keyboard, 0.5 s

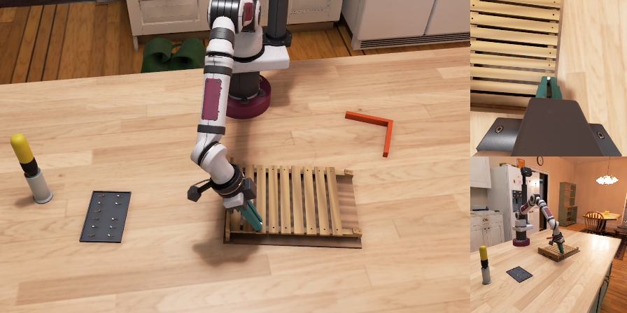R 50 938 661, 41 91 -2, -4 0 -100, 6. Camera 995, 0 74 68, 100 0 0

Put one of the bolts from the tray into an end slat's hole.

> f1 x1
